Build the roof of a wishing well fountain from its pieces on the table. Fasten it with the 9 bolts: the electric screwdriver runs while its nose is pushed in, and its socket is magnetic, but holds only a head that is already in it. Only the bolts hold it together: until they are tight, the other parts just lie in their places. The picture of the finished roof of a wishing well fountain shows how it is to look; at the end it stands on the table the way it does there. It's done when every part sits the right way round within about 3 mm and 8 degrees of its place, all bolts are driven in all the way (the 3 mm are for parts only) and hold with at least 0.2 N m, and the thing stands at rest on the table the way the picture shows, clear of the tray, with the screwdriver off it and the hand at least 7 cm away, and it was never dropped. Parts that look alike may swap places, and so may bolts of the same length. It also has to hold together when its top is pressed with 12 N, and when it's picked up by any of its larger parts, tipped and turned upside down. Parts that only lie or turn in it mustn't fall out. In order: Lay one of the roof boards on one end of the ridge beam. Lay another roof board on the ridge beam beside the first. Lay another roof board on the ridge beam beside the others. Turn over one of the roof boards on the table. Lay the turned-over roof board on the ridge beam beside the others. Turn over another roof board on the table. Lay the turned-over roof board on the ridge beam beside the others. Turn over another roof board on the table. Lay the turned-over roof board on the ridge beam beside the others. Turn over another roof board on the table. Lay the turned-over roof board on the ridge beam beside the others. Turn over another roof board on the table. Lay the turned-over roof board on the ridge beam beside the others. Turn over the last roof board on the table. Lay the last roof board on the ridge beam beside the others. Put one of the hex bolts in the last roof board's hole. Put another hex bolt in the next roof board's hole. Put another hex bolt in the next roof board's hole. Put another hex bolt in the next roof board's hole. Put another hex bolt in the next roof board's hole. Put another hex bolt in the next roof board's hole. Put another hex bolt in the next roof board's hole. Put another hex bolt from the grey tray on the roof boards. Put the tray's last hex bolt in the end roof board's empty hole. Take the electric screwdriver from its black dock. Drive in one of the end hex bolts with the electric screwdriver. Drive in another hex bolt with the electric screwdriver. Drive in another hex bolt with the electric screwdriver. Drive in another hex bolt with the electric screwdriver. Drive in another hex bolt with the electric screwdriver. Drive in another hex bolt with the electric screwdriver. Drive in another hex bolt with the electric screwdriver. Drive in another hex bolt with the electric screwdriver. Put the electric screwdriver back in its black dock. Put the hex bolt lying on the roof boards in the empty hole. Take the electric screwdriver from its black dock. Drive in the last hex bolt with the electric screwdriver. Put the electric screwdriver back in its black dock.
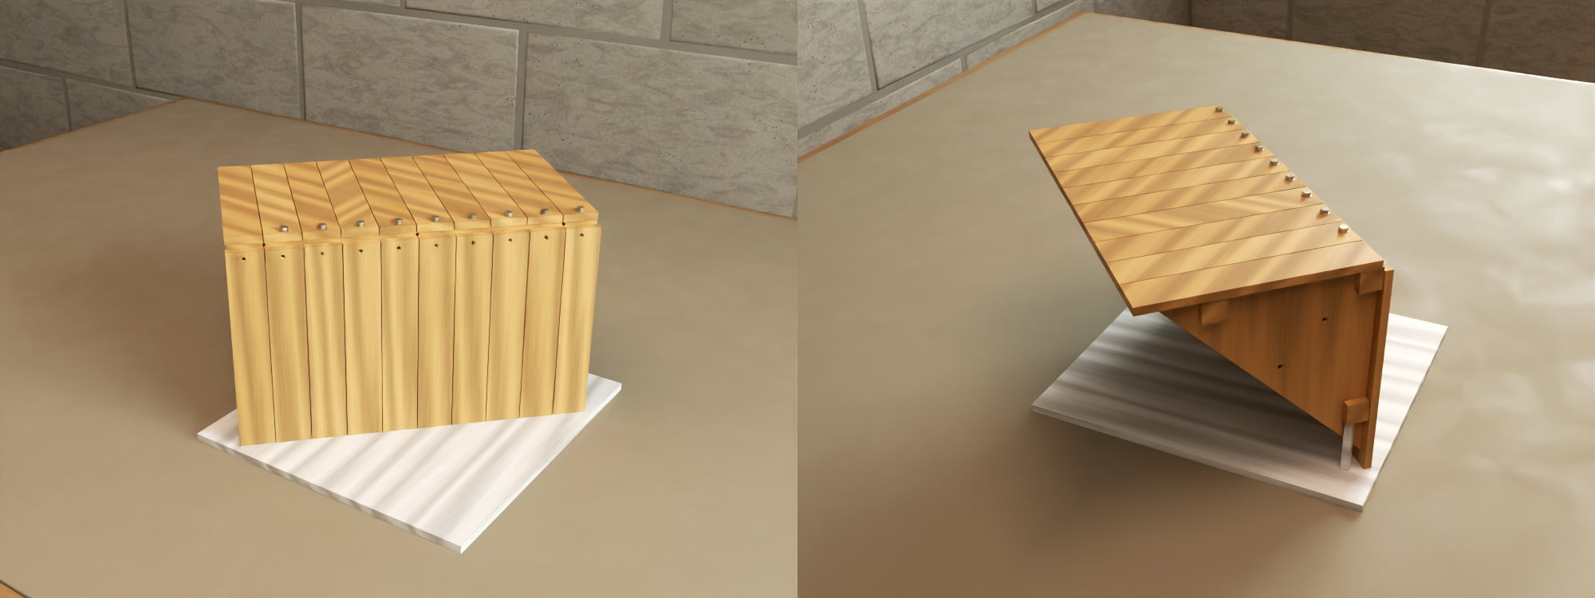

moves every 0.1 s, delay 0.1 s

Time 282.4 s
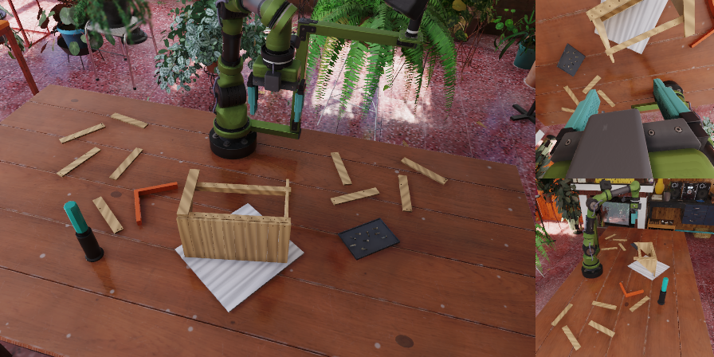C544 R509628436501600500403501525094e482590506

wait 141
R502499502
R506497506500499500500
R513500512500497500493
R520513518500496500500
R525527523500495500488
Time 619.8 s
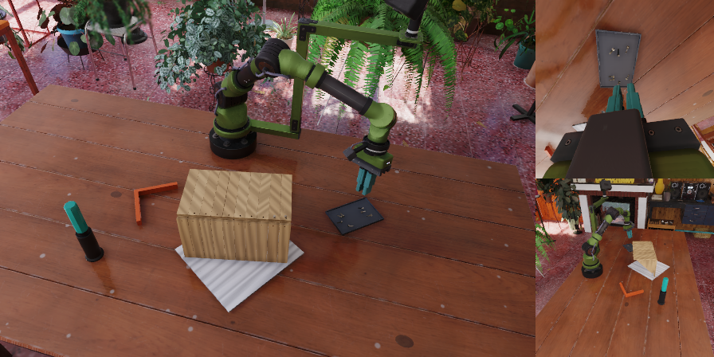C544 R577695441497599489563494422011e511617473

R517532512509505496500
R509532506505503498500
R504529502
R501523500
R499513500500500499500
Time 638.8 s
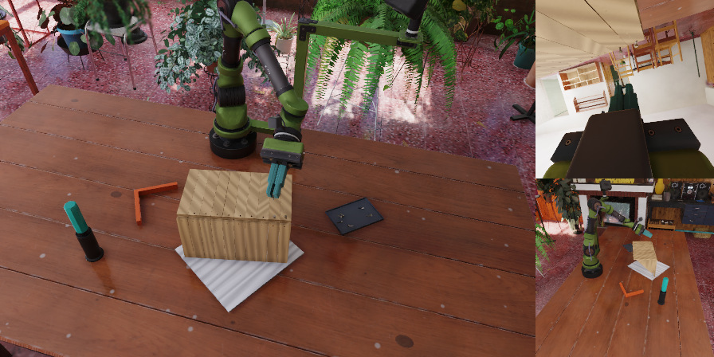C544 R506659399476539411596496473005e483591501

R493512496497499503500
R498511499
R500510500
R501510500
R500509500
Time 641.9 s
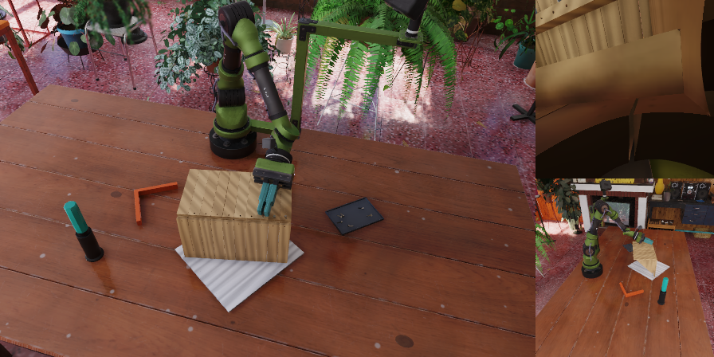C544 R503671398476534409597499474005e485595492

hold
hold
hold
hold
hold
hold
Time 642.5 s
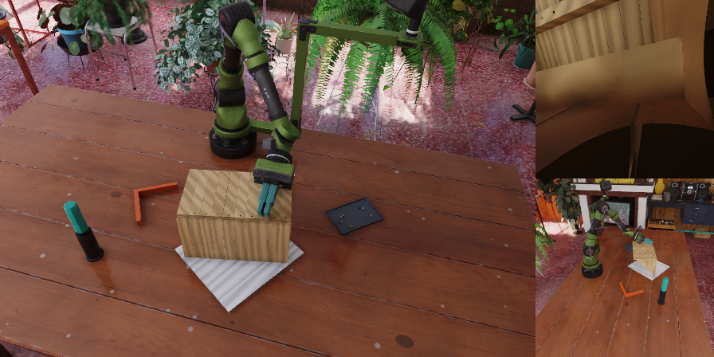C544 R503671398476534409597500474005e485595492

hold
hold
hold
hold
hold
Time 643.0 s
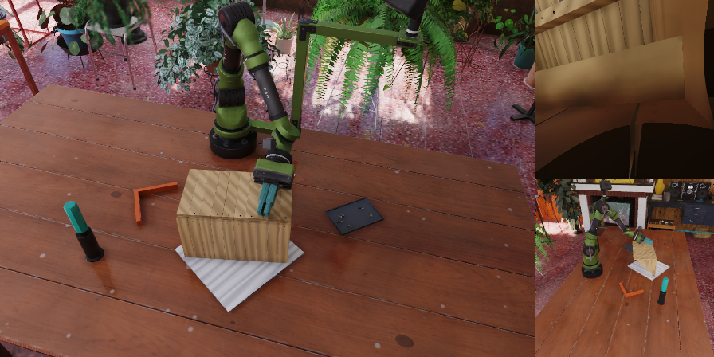C544 R503671398476534409597500474005e485595492

hold
hold
hold
hold
hold
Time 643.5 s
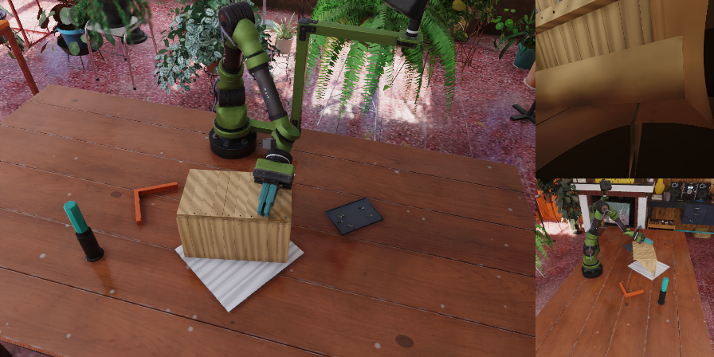C544 R503671398476534409597500474005e485595492

hold
hold
hold
hold
hold
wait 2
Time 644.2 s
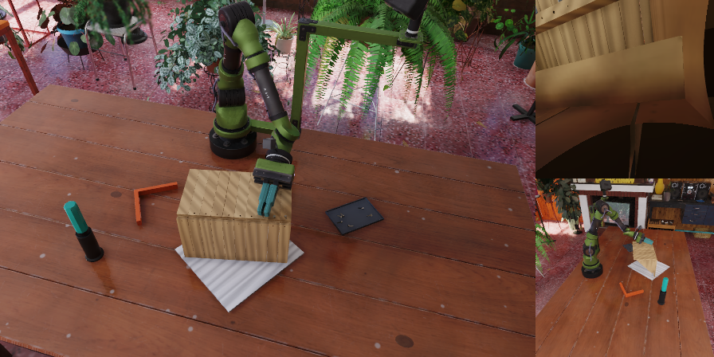C544 R503671398475534409597500474005e485595492

hold
hold
hold
hold
hold
hold
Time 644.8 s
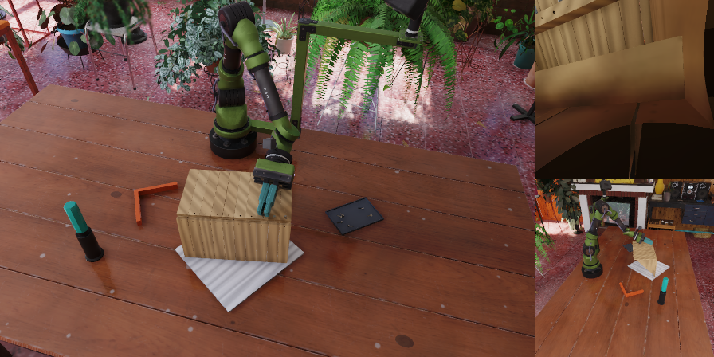C544 R503671398475534409597500474005e485595492

hold
hold
hold
hold
hold
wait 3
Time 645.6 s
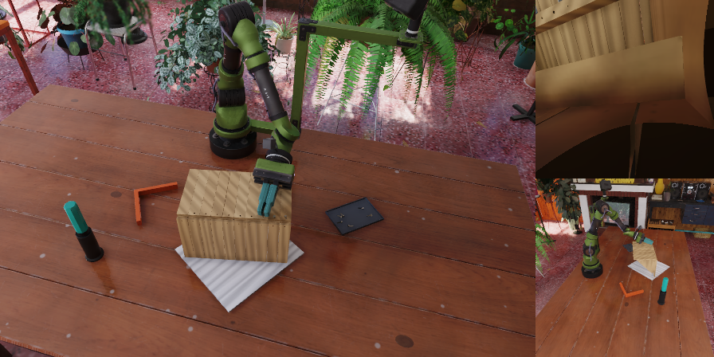C544 R503671398475534409597500474005e485595492

hold
hold
hold
hold
hold
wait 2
